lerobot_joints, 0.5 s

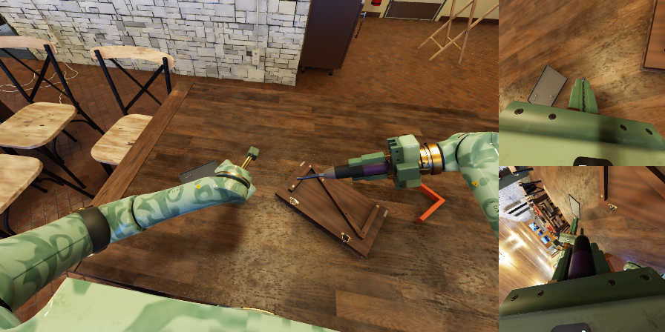R joints 31 40 -19 93 134 -99 -111, 467 -194 989, 1 88 -48, -31 -45 -84, 33. L joints 37 24 -63 108 36 -106 -120, 482 104 860, 61 8 -79, -46 -78 -44, 2. Torso joints 365. Base. Camera 130 12 1394, 60 10 -79, 16 -99 0
{"right_j1.pos": 31.3, "right_j2.pos": 40.4, "right_j3.pos": -18.8, "right_j4.pos": 92.6, "right_j5.pos": 133.6, "right_j6.pos": -99.3, "right_j7.pos": -110.6, "right_grip.pos": 30, "left_j1.pos": 37.0, "left_j2.pos": 23.9, "left_j3.pos": -63.4, "left_j4.pos": 107.6, "left_j5.pos": 35.9, "left_j6.pos": -105.7, "left_j7.pos": -120.0, "left_grip.pos": 1, "t1.pos": 364.7, "forward.pos": 0.0, "left.pos": 0.0, "turn_left.pos": 0.0}

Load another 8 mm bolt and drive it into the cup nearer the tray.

{"right_j1.pos": 30.6, "right_j2.pos": 40.4, "right_j3.pos": -18.3, "right_j4.pos": 92.6, "right_j5.pos": 134.7, "right_j6.pos": -99.3, "right_j7.pos": -111.5, "right_grip.pos": 21, "left_j1.pos": 39.1, "left_j2.pos": 8.5, "left_j3.pos": -81.7, "left_j4.pos": 99.6, "left_j5.pos": 8.7, "left_j6.pos": -113.6, "left_j7.pos": -117.9, "left_grip.pos": 0, "t1.pos": 364.8, "forward.pos": 0.0, "left.pos": 0.0, "turn_left.pos": 0.0}
